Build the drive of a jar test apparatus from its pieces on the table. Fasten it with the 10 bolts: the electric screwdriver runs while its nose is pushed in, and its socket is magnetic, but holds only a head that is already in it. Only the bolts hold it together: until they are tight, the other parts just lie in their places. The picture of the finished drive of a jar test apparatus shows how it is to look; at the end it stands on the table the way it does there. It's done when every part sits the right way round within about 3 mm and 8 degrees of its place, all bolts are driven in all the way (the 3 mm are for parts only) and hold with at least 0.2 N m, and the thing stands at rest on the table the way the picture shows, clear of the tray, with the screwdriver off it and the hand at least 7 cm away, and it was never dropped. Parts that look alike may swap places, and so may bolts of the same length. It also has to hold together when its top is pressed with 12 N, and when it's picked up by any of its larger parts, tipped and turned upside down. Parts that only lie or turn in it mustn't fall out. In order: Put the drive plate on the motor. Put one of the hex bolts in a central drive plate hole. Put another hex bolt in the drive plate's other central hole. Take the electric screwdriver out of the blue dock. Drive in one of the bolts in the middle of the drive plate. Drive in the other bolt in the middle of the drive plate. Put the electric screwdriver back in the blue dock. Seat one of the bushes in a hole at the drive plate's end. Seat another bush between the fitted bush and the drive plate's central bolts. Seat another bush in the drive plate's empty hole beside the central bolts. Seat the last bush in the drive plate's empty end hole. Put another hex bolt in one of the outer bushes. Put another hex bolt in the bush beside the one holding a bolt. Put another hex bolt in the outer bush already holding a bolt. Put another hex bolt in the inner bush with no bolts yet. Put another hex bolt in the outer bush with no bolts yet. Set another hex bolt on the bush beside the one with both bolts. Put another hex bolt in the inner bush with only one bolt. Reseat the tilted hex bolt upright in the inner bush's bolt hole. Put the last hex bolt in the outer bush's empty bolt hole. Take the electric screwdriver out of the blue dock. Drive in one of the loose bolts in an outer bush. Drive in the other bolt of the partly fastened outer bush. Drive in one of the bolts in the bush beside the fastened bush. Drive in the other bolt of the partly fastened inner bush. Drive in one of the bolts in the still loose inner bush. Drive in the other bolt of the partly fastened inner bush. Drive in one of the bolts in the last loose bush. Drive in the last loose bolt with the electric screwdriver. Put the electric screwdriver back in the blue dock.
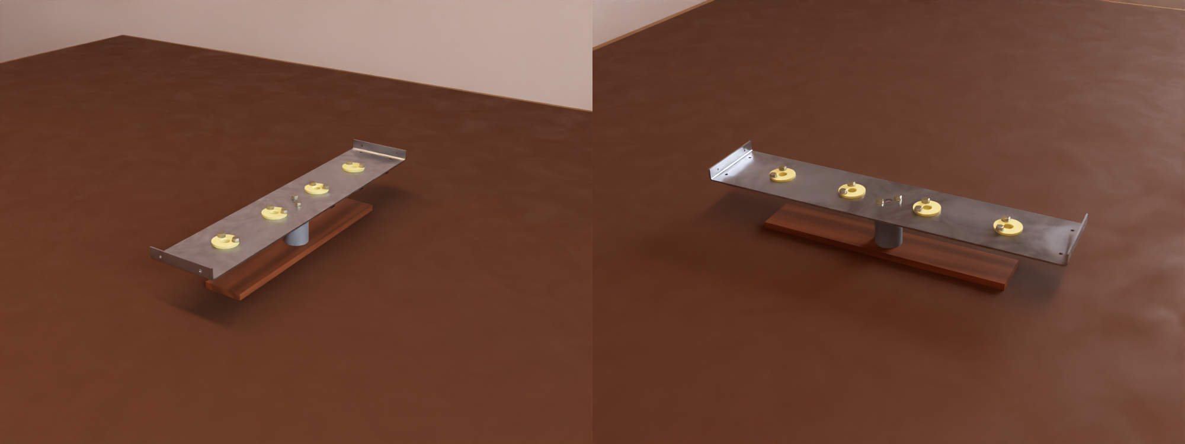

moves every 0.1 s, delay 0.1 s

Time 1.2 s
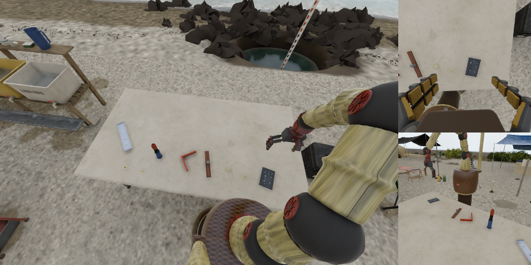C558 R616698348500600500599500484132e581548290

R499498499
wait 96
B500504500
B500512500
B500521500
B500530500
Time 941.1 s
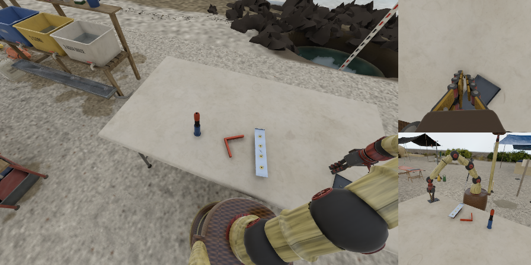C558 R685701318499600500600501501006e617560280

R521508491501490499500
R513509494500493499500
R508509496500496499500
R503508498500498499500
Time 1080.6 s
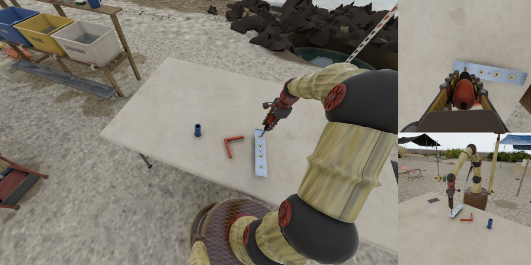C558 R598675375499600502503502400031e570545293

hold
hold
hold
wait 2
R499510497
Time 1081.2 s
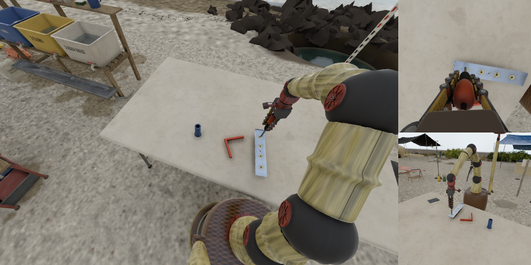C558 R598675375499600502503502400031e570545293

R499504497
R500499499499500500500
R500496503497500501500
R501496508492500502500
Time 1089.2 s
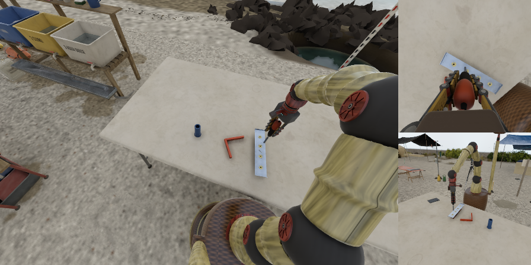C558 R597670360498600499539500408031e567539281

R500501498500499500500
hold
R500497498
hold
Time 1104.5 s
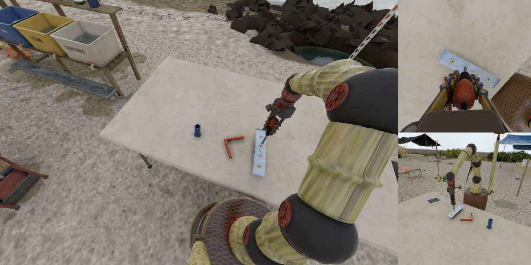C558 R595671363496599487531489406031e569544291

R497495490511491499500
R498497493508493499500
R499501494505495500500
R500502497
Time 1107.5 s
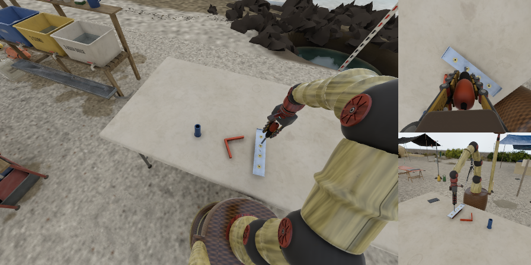C558 R594671360498600501543502410031e566539280

R493499494
R494500494
R496501496e501498506
hold
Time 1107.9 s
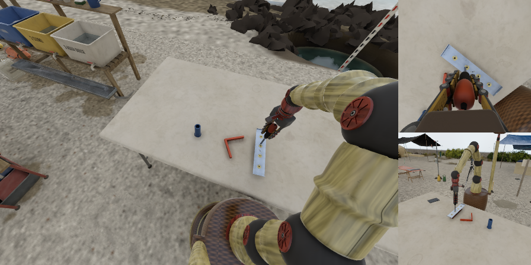C558 R592672358499600502543502410031e565538278

R500498499
hold
hold
hold
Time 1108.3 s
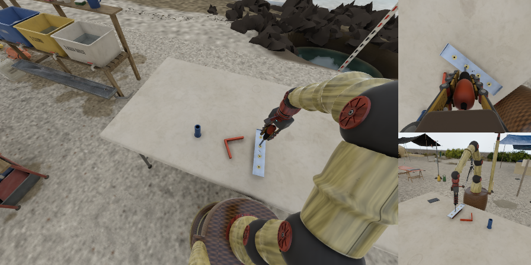C558 R591674357499600502543502410031e565538278

hold
R500499499
R500501499
R500501499500505500500
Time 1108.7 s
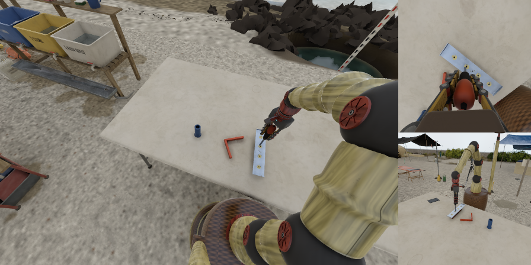C558 R592674358499600502543502410031e565538279

R500500499500513500500
R500500499500518500500
R500500499500519500500
R499500499500519500500
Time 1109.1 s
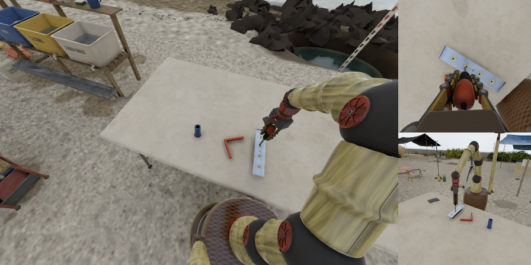C558 R592674358499600502528502404031e565539279

R500498499499518499500
R500498499499513499500
R500499499
R500499499500501500500
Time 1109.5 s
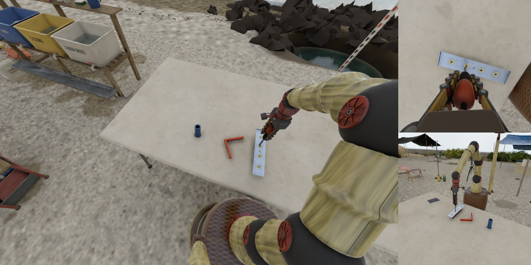C558 R592675358499600502504502400031e565539279

hold
hold
hold
R500500499
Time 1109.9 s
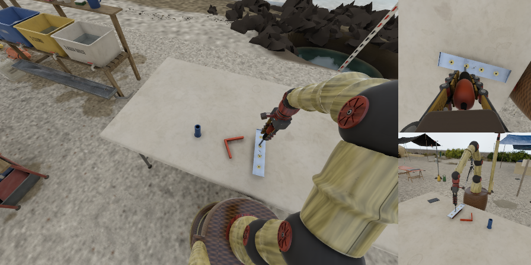C558 R591675358499600502503502400031e565539279

R500503499
R500506499
R500506499
hold
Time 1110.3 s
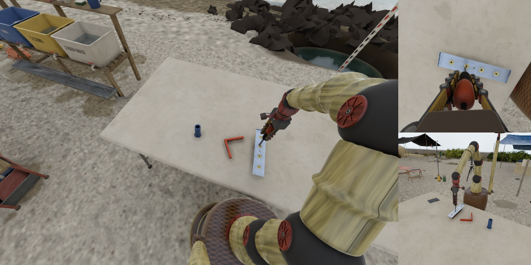C558 R592675359499600502503502400031e565539280

hold
hold
hold
R500504498
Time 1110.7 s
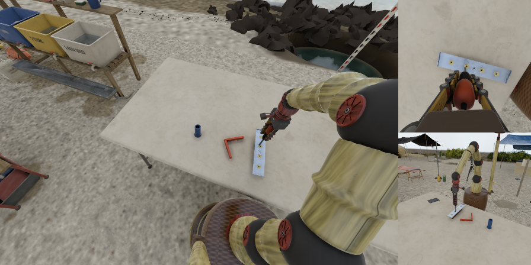C558 R592676359499600502503502400031e565539281

hold
hold
R500504499
hold
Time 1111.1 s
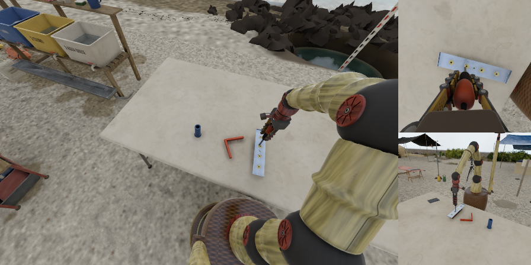C558 R592676359499600502503502400031e565539281

R500505498
hold
hold
R500505498
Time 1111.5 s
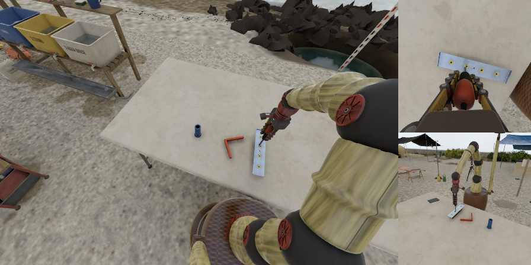C558 R592676359499600502503502400031e565539281

hold
R501505498
R501506498
hold
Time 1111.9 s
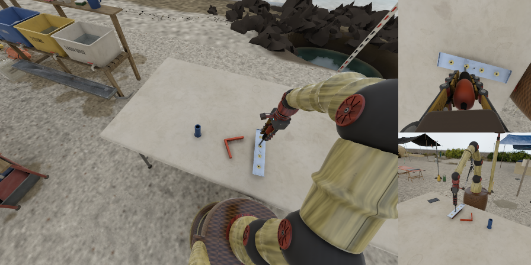C558 R592676359499600502503502400031e566540281

hold
hold
R500506498
hold
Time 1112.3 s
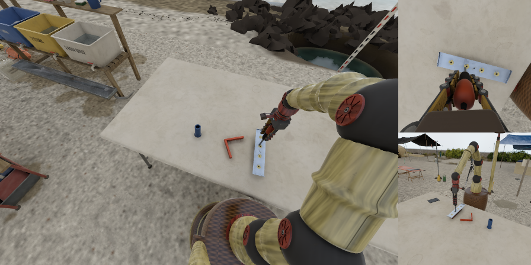C558 R592676359499600502503502400031e566540282

hold
R500506498
hold
R500506498
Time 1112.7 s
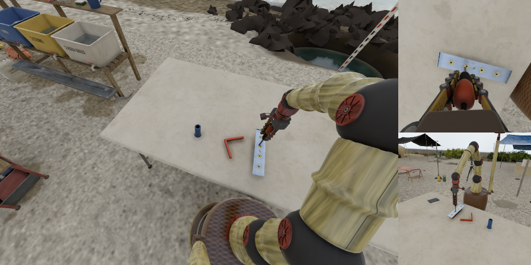C558 R592676359499600502503502400031e566540282

hold
hold
hold
hold
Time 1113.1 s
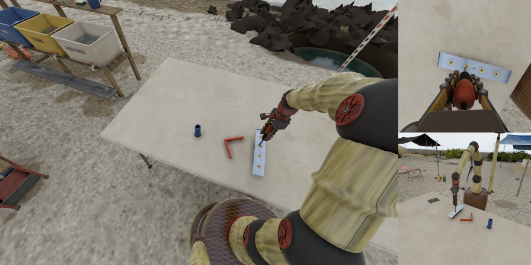C558 R592676359499600502503502400031e566540282

hold
hold
hold
hold
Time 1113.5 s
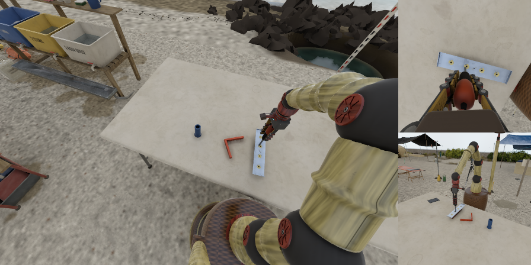C558 R592677359499600502503502400031e566540282

hold
hold
hold
hold
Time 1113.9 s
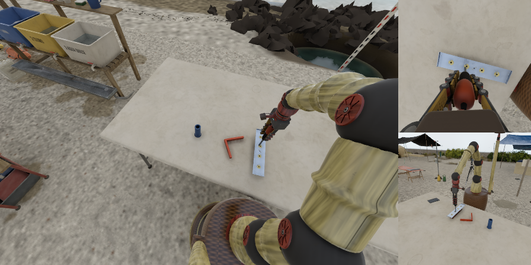C558 R592677359499600502503502400031e566540282

hold
hold
hold
hold
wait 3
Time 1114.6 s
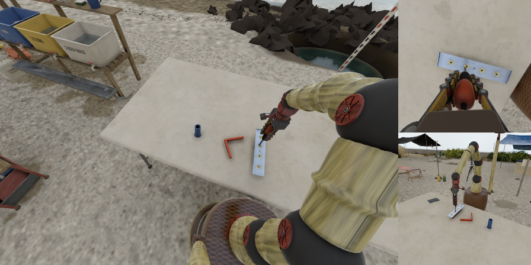C558 R592677359499600502503502400031e566540282

hold
hold
hold
hold
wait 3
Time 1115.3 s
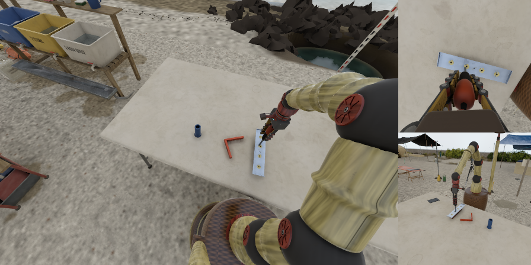C558 R592677359499600502503502400031e566540282

R500504498
R500500498
R500496500498500500500
R502496506494500502500
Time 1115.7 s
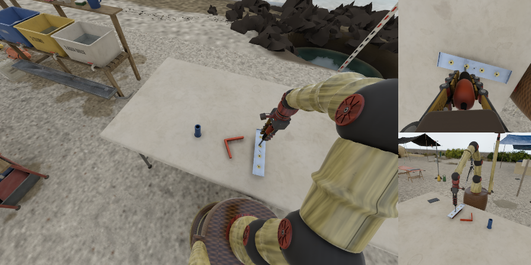C558 R592676359499600502503502400031e565540281

R503499512489500503500
R505500517487500504500
R505501518487500503500
R505502517488500503500
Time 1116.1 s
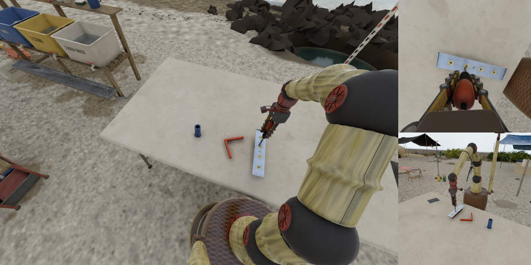C558 R592676363494599485503485401031e569545293

R505502516488500503500
R505502515488500503500
R504502514489500503500
R503499510491500502500
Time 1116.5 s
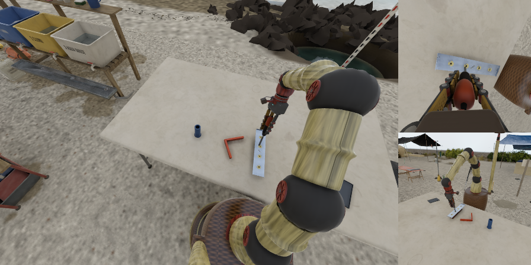C558 R594678370489593464505464407031e574557309

R502495505494500501500
R500494502497500501500
hold
R500498499500500500500
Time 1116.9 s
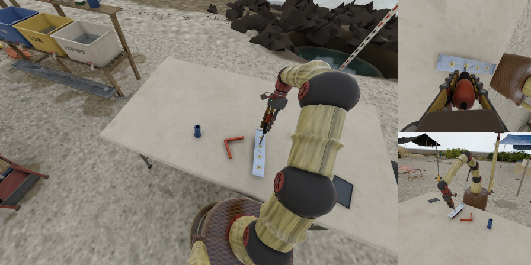C558 R595677373487588455506455411031e576563316

hold
hold
hold
hold
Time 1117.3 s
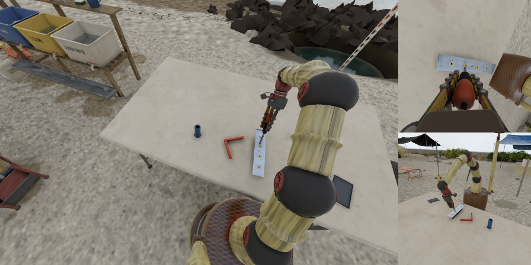C558 R595677373487588455506455411031e576564316

hold
hold
hold
hold
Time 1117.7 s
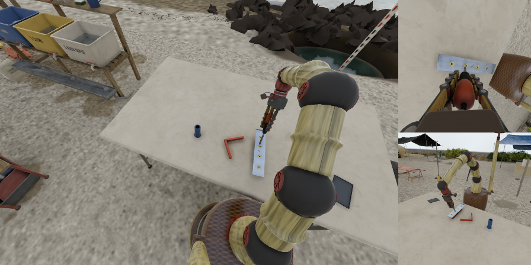C558 R595677373487588455506455411031e576564316

hold
hold
hold
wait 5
R499496497501500500500
